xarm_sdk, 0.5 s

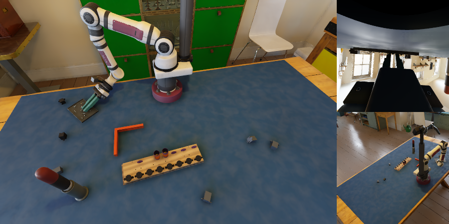R 47 -441 16, 48 -77 -42, 85 53 0, 11. Camera 654 -95 614, -63 9 -77, 18 98 -3
arm.set_servo_cartesian([46.6, -440.9, 15.8, -179.4, 65.3, 122.5])
arm.set_gripper_position(118)

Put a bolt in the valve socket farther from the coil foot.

arm.set_servo_cartesian([47.1, -441.7, 20.8, -179.4, 65.3, 122.6])
arm.set_gripper_position(1)
